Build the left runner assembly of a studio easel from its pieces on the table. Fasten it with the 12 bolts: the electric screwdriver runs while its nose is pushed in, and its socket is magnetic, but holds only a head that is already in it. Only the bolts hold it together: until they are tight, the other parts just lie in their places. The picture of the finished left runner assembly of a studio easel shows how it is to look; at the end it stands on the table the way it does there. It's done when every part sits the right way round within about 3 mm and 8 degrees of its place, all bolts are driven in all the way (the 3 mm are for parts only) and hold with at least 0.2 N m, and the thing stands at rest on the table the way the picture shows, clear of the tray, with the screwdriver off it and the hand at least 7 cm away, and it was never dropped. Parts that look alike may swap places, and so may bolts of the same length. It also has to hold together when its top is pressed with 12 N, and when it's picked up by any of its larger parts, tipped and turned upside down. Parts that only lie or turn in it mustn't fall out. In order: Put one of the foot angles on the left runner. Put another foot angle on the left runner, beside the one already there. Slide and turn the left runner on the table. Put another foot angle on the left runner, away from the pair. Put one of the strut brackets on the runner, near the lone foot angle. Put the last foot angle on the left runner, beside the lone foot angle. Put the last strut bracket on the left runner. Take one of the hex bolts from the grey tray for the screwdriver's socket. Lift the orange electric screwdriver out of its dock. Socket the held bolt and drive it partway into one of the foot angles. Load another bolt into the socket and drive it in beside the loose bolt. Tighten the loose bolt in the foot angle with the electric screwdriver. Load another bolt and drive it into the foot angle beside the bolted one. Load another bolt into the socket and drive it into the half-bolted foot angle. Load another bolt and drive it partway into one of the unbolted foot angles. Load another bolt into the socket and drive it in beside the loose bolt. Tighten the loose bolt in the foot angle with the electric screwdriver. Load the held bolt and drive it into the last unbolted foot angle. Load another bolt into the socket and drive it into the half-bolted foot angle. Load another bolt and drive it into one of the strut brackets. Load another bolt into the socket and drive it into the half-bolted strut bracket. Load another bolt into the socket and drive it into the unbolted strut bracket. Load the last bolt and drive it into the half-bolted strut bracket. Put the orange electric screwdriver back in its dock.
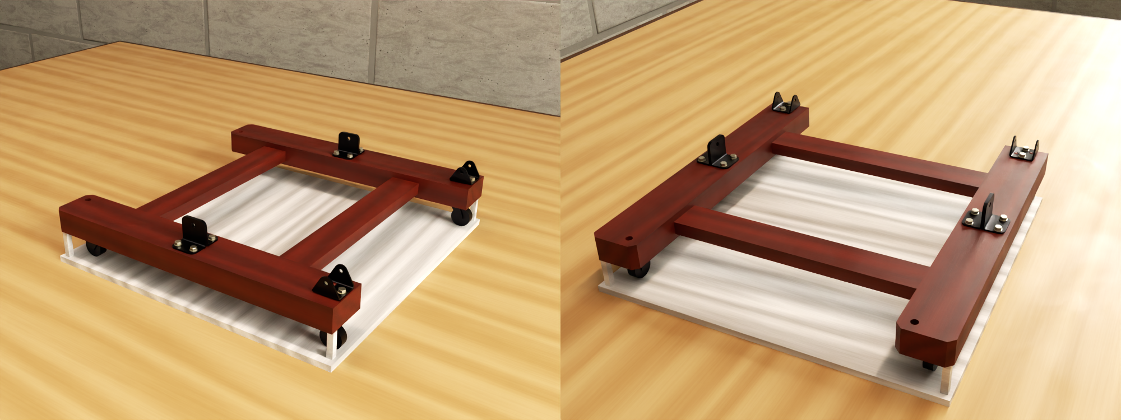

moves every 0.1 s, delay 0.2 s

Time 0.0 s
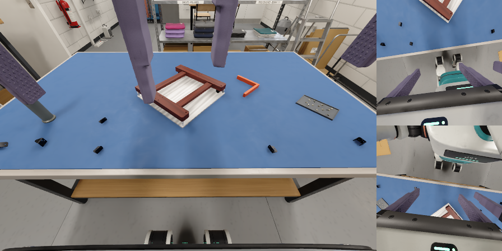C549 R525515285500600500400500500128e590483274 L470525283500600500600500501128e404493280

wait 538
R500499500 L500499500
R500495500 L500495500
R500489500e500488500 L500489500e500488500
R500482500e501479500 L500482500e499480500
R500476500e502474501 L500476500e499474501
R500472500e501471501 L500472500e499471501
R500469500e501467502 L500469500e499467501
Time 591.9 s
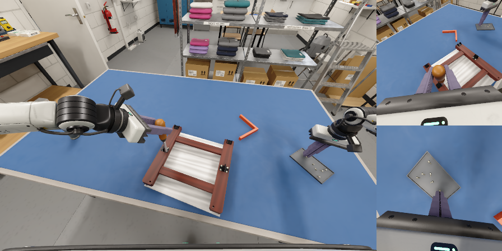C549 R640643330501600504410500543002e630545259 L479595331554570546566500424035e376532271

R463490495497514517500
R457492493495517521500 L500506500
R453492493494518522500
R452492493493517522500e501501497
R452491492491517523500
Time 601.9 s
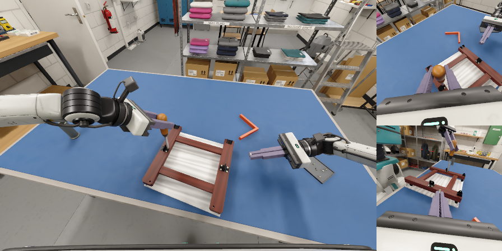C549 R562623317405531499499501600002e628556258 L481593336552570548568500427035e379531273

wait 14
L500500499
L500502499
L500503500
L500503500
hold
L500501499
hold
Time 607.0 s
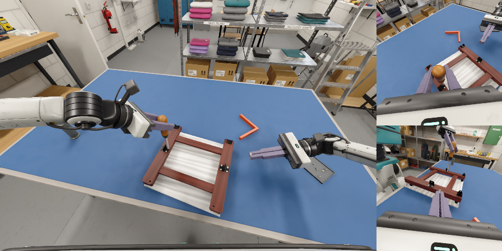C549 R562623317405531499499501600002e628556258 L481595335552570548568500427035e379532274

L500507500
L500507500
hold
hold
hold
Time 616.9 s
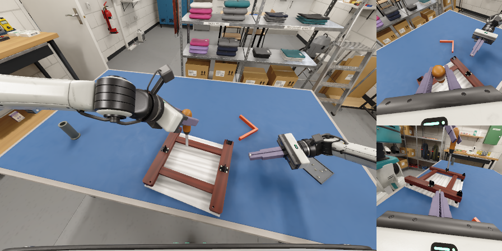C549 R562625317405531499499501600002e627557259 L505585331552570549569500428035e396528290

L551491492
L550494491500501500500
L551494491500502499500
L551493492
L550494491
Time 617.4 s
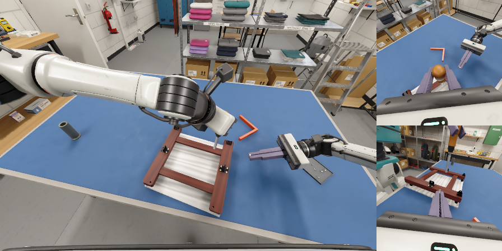C549 R562625317405531499499501600002e627557259 L533582327552571548568500427035e424525301

L548494492500501500500
L541497493
L532501494
L521506496501501499500
L510509499
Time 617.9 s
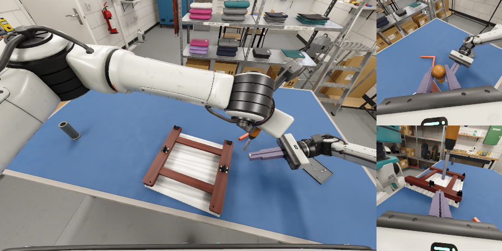C549 R562625317405531499499501600002e627557259 L559579323553571547567499425035e450524302

L503508500
L500506500
R500499500 L500503499
L500501499
hold
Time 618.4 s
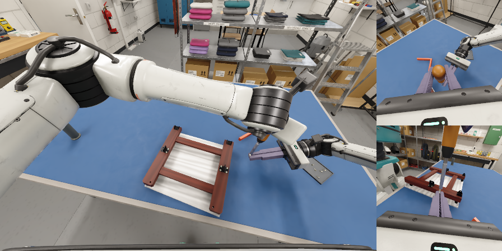C549 R562625317405531499499501600002e627557258 L565583322554570547566499425035e456527301

hold
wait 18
L499500500
L499501500
L500502500
L500502500
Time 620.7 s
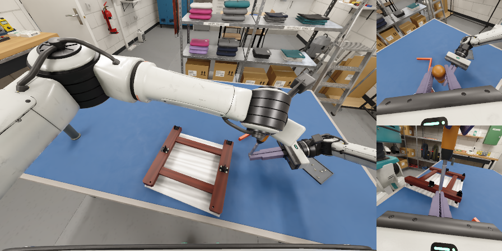C549 R562625317405531499499501600002e627557258 L565584321554570547566500425035e456527301

L500502499
hold
L500501499
hold
L500500500
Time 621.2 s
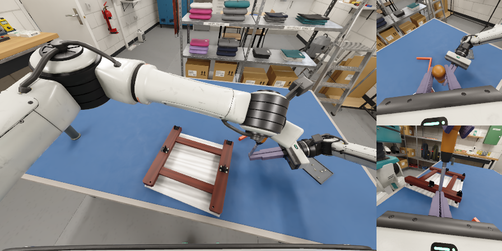C549 R562625317405531499499501600002e627557258 L565585321554570547566500425035e456528301

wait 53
R500500500500500500515
R500500500500500500507
hold
hold
hold
hold
hold
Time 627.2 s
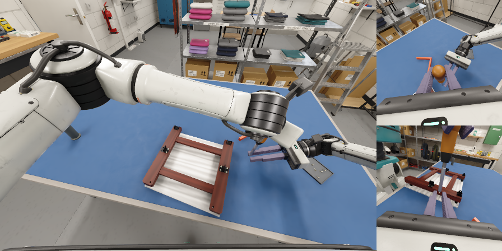C549 R562625317405531499499501600010e627557259 L565585321554570547566499425035e456528301

R503499499 L500497500
R507499500 L499494500
R514499500501500498500 L494492501
R521499500501500494500 L486493501
R531501501501499488500 L475494503
R540506501502498483500 L466496504
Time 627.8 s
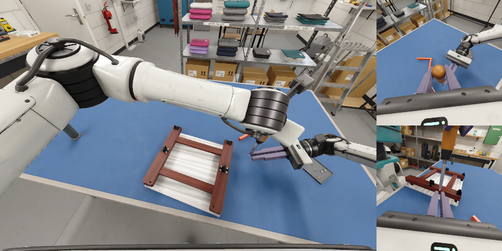C549 R565625317405532499499500600007e627557258 L564583321554570547566500425035e455527301

R548510501503498478500 L457500506
R554512500504498474500 L451503506
R556512501504498472500 L449502506
R557512501503498472500 L449501506
R558512502502497472500 L449502507
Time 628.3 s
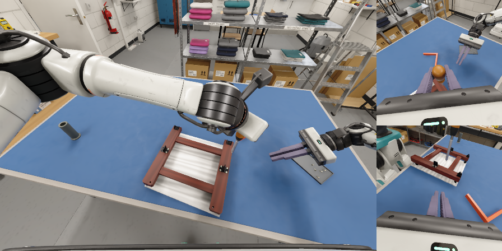C549 R588628318422562499496496600007e631548253 L544582324554570547566499425035e435525302

R559511502502496472500 L448503507
R559509502502496472500 L448503506
R558509501502496472500 L448503506
R555509501502496473500 L448503506
R550510501501497476500 L448502507
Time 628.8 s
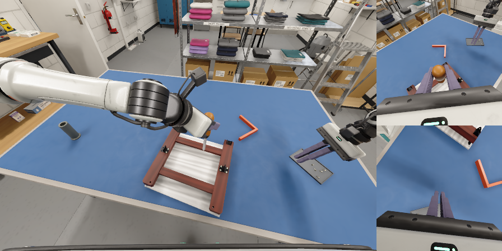C549 R620634318463593500488495599007e634543250 L516584327554570547566499425035e406526295

R539512500500498481500 L448502507
R526514500500498486500e499499505 L450502507
R514514500500498492500 L454503507
R506512500 L460506506e477502470
R501510499500500499500 L470509505
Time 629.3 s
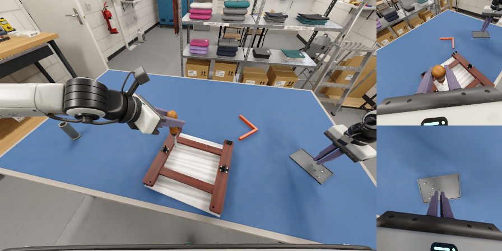C549 R644639319502600500482500598007e633541250 L488585331554570547566499425035e381528276

R500507500 L481513502
L490515501
L497513500
L500509500
L500505500
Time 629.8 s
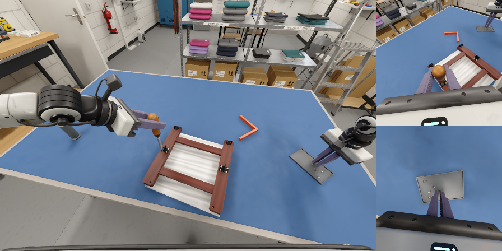C549 R646644319505600500481501598007e633542252 L474591333554570547566499425035e373531266

hold
hold
hold
hold
hold
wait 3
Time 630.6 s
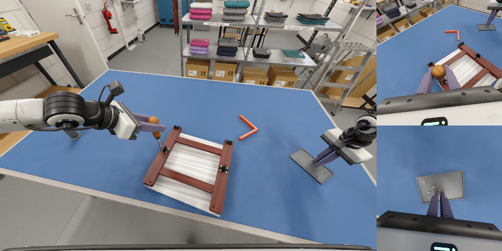C549 R646644319505600501481500598007e633542252 L473594333554570547566499425035e373532266

hold
hold
hold
hold
L500500500
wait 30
R500503500 L499500500
R500505500 L499501500
R500506500 L499503500
R500505500500500500492 L500503500
L500502500
hold
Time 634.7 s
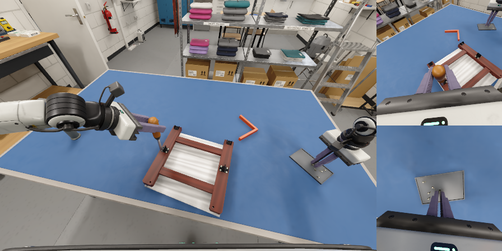C549 R646646319505600500481500598007e632543253 L473595333554570547566499425035e373532266

L500501499
hold
L500501500
hold
L500500500500500501500
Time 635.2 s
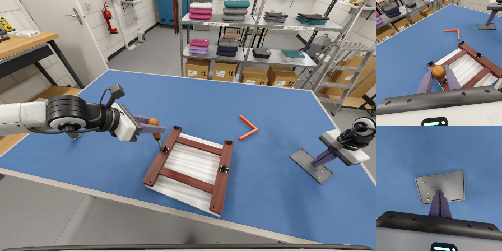C549 R646646319505600500481500598002e632543253 L473596333554570547566499425035e373533266

hold
hold
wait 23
R501499500 L500501500
R501497500 L500502500
R496493501500501502500 L500504500
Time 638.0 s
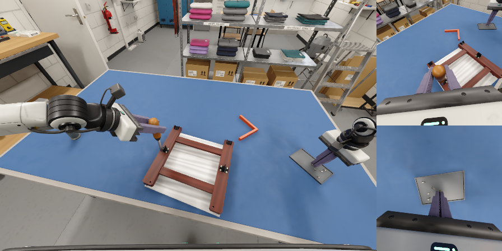C549 R646646319505600500481500598002e632543253 L473596333554570547566500425035e373533266

R490489501500501504500 L499506500
R481487500500501508500 L499507500
R469487499500502513500
R458489499499502518500 L499506500
R449491499499503523500
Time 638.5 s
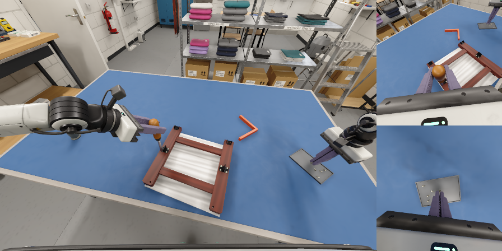C549 R640641319496600501483498598002e633542252 L473597333554570547566500425035e373533267

R445492499498503525500
R443491499498503526500
R442490500498503526500
R443490499498503526500
R444489499497503526500
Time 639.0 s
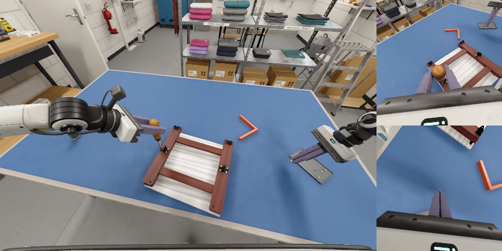C549 R611636318455589500490495599002e633543251 L473597333554570547566500425035e373533266

R444488499497503526500
R445487498497503525500
R446487498497502525500e494514509 L499506500
R451488499497502523500
R458489500497502520500
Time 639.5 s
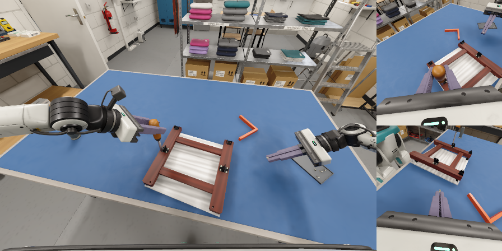C549 R580630317419558499497497600002e631550254 L473597333554570547566500425035e373533267

R469492500498501515500
R480495500499500510500
R489497500499500505500
hold
hold
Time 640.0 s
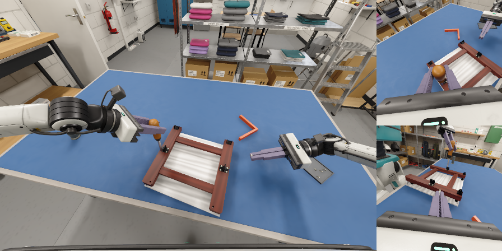C549 R563625317405532499499500600002e628557258 L473597333554570547566500425035e373533266

L500506501
hold
L499505500
L499505500
hold
